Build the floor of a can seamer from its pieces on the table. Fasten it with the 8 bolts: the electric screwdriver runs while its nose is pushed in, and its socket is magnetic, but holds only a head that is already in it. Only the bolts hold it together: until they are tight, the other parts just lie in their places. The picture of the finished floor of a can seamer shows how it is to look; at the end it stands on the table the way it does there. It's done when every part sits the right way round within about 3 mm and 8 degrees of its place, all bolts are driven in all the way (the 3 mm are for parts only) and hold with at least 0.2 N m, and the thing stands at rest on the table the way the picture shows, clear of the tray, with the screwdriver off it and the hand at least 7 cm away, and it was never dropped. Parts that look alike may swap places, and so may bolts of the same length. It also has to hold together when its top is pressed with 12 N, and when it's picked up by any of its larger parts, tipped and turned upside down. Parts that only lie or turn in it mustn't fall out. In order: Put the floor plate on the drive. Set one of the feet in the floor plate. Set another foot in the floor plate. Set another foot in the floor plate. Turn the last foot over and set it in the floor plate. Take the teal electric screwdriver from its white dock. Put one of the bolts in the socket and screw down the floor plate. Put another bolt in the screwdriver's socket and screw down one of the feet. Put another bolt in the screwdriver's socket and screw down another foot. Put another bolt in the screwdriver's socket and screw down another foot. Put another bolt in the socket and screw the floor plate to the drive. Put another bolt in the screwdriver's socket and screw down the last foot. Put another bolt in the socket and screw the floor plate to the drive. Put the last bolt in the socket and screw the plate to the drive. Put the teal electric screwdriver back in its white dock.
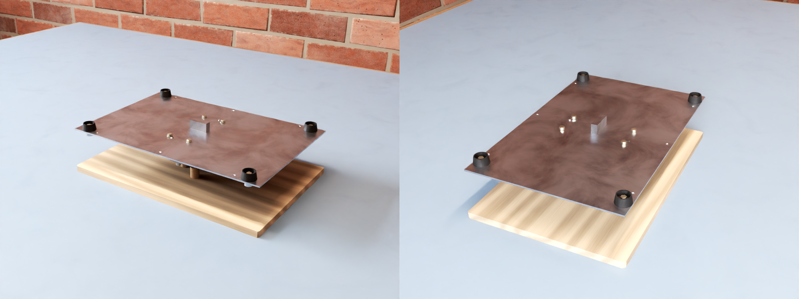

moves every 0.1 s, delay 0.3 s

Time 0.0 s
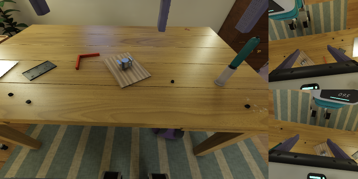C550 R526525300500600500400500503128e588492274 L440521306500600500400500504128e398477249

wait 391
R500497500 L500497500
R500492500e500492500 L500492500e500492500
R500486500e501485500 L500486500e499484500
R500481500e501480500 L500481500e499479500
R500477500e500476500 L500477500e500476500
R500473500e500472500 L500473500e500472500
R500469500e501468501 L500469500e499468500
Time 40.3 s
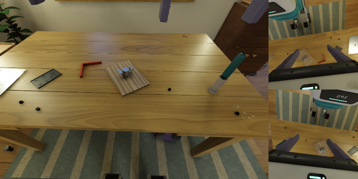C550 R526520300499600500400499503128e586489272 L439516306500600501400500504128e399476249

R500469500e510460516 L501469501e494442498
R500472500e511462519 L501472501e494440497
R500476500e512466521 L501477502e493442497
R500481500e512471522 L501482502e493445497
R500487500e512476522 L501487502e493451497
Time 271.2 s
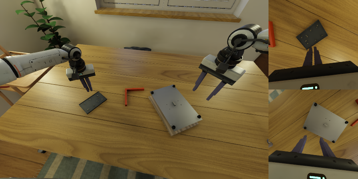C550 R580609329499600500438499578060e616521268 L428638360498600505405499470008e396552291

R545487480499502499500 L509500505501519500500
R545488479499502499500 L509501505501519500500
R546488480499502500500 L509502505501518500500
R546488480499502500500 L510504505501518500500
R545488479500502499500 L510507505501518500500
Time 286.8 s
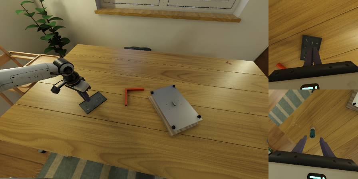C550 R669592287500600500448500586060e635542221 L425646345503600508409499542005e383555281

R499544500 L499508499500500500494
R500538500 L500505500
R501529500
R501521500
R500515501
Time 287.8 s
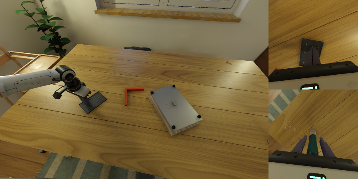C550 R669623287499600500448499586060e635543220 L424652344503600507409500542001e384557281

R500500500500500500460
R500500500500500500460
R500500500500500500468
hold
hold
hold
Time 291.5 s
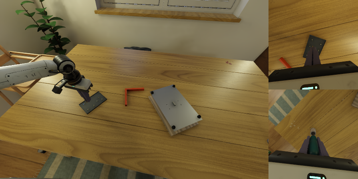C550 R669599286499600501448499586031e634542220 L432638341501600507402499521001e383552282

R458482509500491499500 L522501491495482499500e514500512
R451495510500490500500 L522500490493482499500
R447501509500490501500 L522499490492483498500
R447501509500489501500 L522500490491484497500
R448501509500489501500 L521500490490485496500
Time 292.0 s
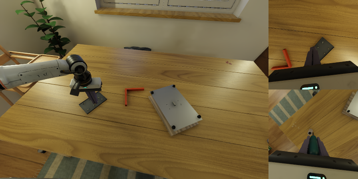C550 R657582289501600500441500581031e635540221 L443637337499600503401499490001e389552286

R448502510500489502500 L521499491489486496500
R448502511500489502500 L521498492489486495500
R448502511500490501500 L521499491488486494500
R447501510500490501500e498486518 L521500491488487492500
R446501509499489501500 L521500491489488492500
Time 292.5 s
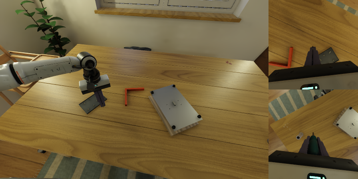C550 R629582294501600500426500568031e635540222 L454637332506599486408500461001e397554291

R448501509500489501500e496483524 L522499491490487492500
R449503510500489501500 L522499492490487491500e502514499
R450502510500489501500e491482528 L522497493490488490500
R449502509500490501500 L522497493490488490500
R449499510501490501500 L522496493491487489500
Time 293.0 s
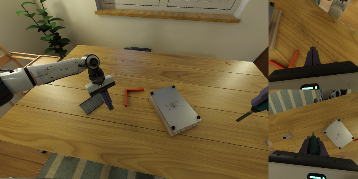C550 R601586299501600500414501552031e634535233 L466639326524592468421500439001e401560293

R447501510500489501500 L523497493491487489500
R448501511500490501500 L522497493491487489500
R448500510500490501500 L522497494492488488500
R448500510500489501500e473483538 L521497495493487488500
R448501510500489501500 L522497495493487488500
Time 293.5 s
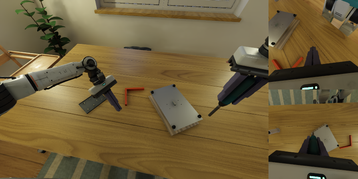C550 R570584305501600500405501532031e624521256 L480634322552576461440501420001e400567290

R448502510500490501500 L522497495494487487500
R448501510501490501500e462491533 L521498495495488487500
R447500510501489501500 L520496496496487487500
R447499510501489500500 L521496496496487486500
R448500511500490500500e455496527 L521496497496488486500
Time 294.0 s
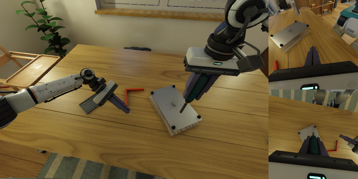C550 R542586310500600499401500513031e606515276 L492634319576557468461501408001e396577282

R449502511500490501500 L519496497497489487500
R452504510501490501500 L515496498498490490500
R460507509501492501500 L510497498499493493500
R475513506501495501500e478505509 L505498499500497496500
R490516502 L502500500
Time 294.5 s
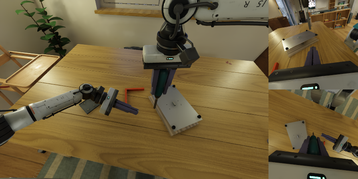C550 R517587315501600499400501494031e586513288 L502632317591536482480501402001e395585274

R498510500
R500502500500500500500
hold
hold
hold
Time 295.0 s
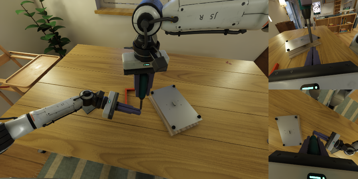C550 R504593317500600500401500486031e575516293 L505631317595530488487501401001e394588271

hold
hold
hold
hold
hold
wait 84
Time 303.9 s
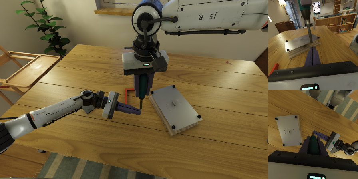C550 R504593317500600500401500486031e575516293 L505631317595530488487501401001e394588271

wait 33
R500500500
R500504499
R501509499
R501509499
R500506500 L500499500
R500504500
R500503500500501500500
R500502500500512500500
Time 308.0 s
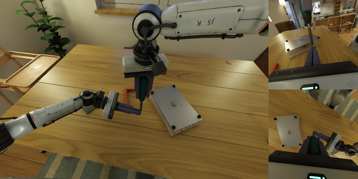C550 R505596317500600500401500486031e575518294 L505631317595530488487501401001e394588271

R500501500500525500500
R500500500500532500500e498493498
R500500500500534500500
R500500500500535500500
R500501500500535500500
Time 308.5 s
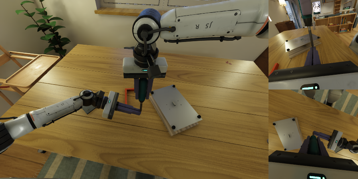C550 R505598317500600500401500511031e575517293 L505631317595530488487501401001e394588271

R500501500500534500500
R500500500500534500500e497492498
R500500500500534500500
R500500501500534500500
R500500501500535500500
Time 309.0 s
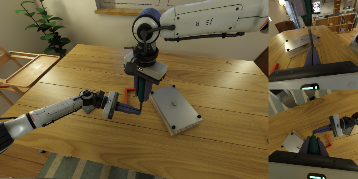C550 R505598317500600499424500565031e574515293 L505631317595530488487501401001e394588271

R500499501500535499500
R500499500501534499500e495490497
R500500500501534500500
R500500500500534500500
R500500500500533500500
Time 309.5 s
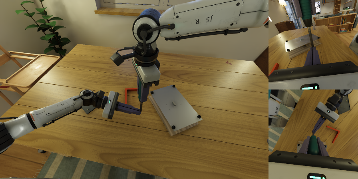C550 R505598318500600499479501598031e573511292 L505631317595530488487501401001e394588271

R500499500501523500500
hold
R500499500500502500500
Re497498499
R500500500
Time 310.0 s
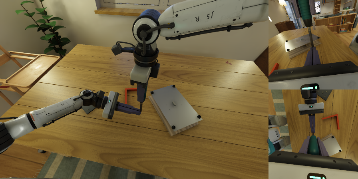C550 R505598318500600500536500593031e571508291 L505631317595530488487501401001e394588271

hold
hold
hold
hold
hold
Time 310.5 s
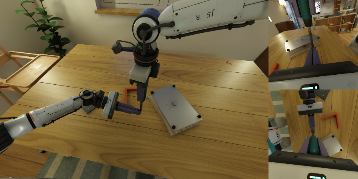C550 R505598318500600500538500593031e571507290 L505631317595530488487501401001e394587271

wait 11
R500500500500491500500
R500500500500476500500
R500500500500468500500
R500500500500466500500
R500499500500465500500
R500500500500465500500e501504502
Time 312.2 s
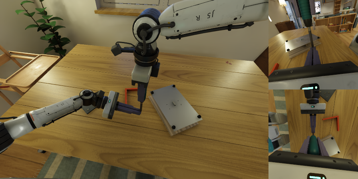C550 R505598318500600500522500598031e572508291 L505631317595530488487501401001e394587271

R500500500500466500500
R500500500501466500500
R501500500501466500500
R501500500500466500500
R500500500500465500500
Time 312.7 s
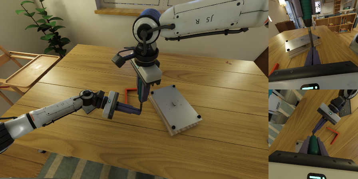C550 R505598318500600499452500588031e574513292 L505631317595530488487501401001e394588271

R500500500501465499500
R500500500501475499500
R500500500500489500500
hold
hold
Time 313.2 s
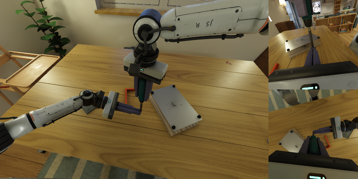C550 R505598317500600500409500542031e575517293 L505631317595530488487501401001e394588271

hold
hold
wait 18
R500500500501503500500
R500501500501506500500e498496499
R500501501500508500500
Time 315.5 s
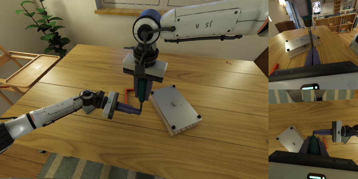C550 R505598317500600499407500537031e575517293 L505631317595530488487501401001e394588271

R500501501500509500500
R500502500501507500500
L500499500499500500515
R500501500 L501498500499500499507
R500501500500500500500 L501498500500500499500
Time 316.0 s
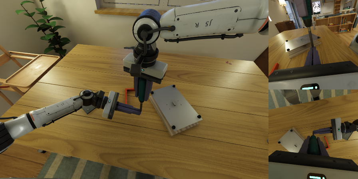C550 R505598317500600499413500549031e574516293 L505631317594530488487501401001e394587271

hold
hold
hold
hold
R500497500
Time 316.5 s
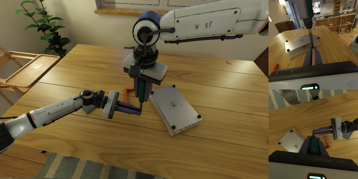C550 R505599317500600500413500550031e574516293 L505631317595530488487501401009e394587272

R500495500
R500490500
R499486500
R496481499501501500500
R490477497500503500500 L500500499
R481473494500505500500
R472472492500507500500
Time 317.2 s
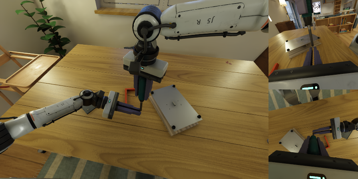C550 R505596317500600500413500550031e575515293 L505631317595530488487501401007e394588271

R468472490500508500500
R469474490500509500500e472484495
R475479492500508500500
R482484495500505501500
R490490497500503501500
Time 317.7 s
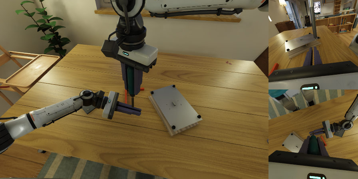C550 R492580313500600499420500560031e562506291 L505631317595530488487501401007e394588271

hold
R499499500
hold
hold
hold
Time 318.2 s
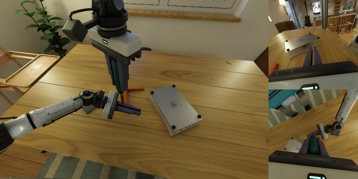C550 R485575311500600500425500566031e557504290 L505631317595530488487501401007e394588271

hold
hold
hold
hold
hold
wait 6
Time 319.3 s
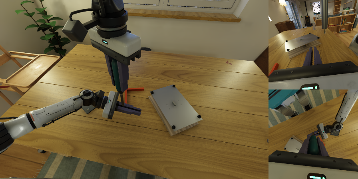C550 R485575312499600500425500566031e557504290 L505631317595530488487501401007e394588271

hold
hold
hold
hold
hold
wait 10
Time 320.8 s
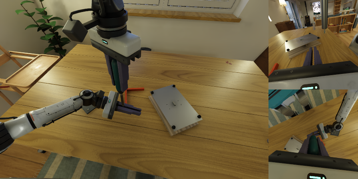C550 R485575312499600500425500566031e557504290 L505631317595530488487501401007e394588271

hold
hold
hold
hold
hold
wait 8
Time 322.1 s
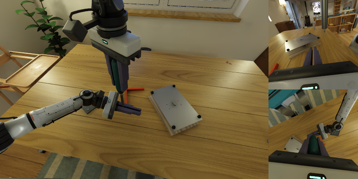C550 R485575312499600500425500566031e557504290 L505631317595530488487501401007e394588271

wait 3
R502499501 L499500500
R509502504 L497501500501502503500
R518505507500502500500 L493502501501505506500
R529508512500503500500 L487502502501509509500
R536510515500504500500 L483503502502511512500
R541513515500504500500 L482503502504512513500
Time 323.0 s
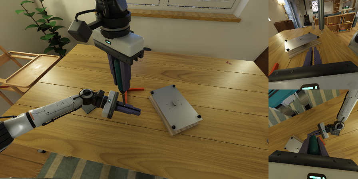C550 R489576313499600500425500567031e561505290 L504631317593534485483501401007e394586273

R543514515500504499500e533506496 L481503502504513513500
R543515516500504499500 L480503503504512513500
R543514516500504500500 L479502503505512513500
R543514515500504500500 L480503503506512513500
R543513516500504500500e527508492 L481503504506512512500e507481515
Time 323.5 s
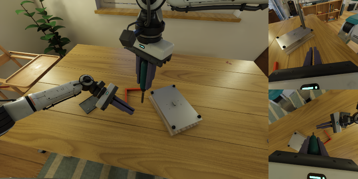C550 R508583321499600500430500571031e575508290 L494633318579553470464501407007e396578281

R542514516500504499500 L480503504507512512500
R539514514500504499500 L479502505508513512500
R533515512500503500500 L480502504508513511500
R528516510500503500500 L480502505508512511500
R521515508 L480501506509512511500
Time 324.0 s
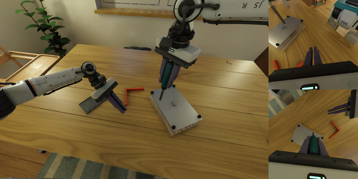C550 R534592330499600500436500577031e593514285 L482634321554575462442501419007e400566289

R513513505 L480500506509512510500
R506507502 L480501506509512509500
R502501501 L480501506510512509500
L480501506511513509500
L480502507511513508500
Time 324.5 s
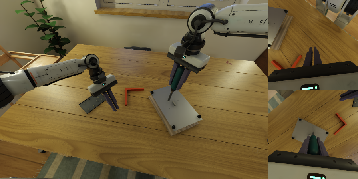C550 R543599334499600500438500579031e598519284 L472635324532588465426500433007e401561292

L480502508511512507500
L480501508511512507500
L480500508511513506500
L480500508511513505500
L480500509511514504500
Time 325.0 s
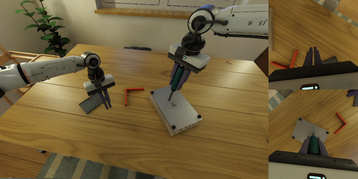C550 R544599334499600500438500579031e599519284 L460636328510598481411500454007e398555292

L479499509511514504500
L478499509510515503500
L476499509509515502500
L475499509507516501500
L475499508505517501500
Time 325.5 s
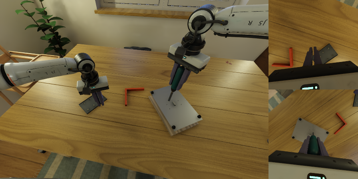C550 R544599334499600500438500579031e599519284 L450635333500600499403500477007e392552289

L474501509503518500500
L474504509501518500500
L475510507500516500500
L479515506500513500500
L488519503500508501500
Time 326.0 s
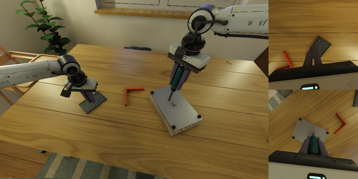C550 R544599334499600500438500579031e599519284 L436636338501600509400500509007e383550282

L496519501
L499512501
L499504501500500500500
hold
hold
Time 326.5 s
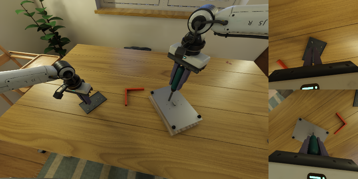C550 R544599334499600500438500579031e599519284 L428644340501600509403499525007e381553279

hold
hold
hold
hold
hold
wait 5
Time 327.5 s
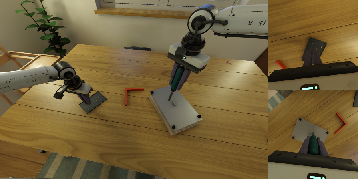C550 R544599334499600500438500579031e599519284 L429644340502600509403499525007e382553280

hold
hold
hold
hold
hold
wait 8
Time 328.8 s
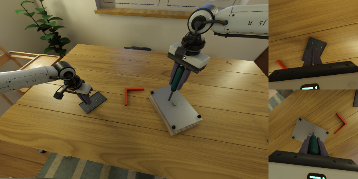C550 R544599334499600500438500579031e599519284 L428644340502600509403499525007e382553280

hold
hold
hold
hold
hold
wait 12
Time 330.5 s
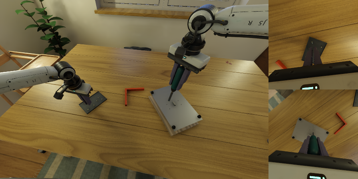C550 R544599334499600500438500579031e599519284 L428644340502600509403499525007e382553280

hold
hold
hold
hold
hold
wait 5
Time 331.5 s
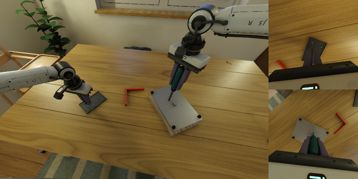C550 R544599334499600500438500579031e599519284 L428644340502600509403499525007e382553280

hold
hold
hold
hold
hold
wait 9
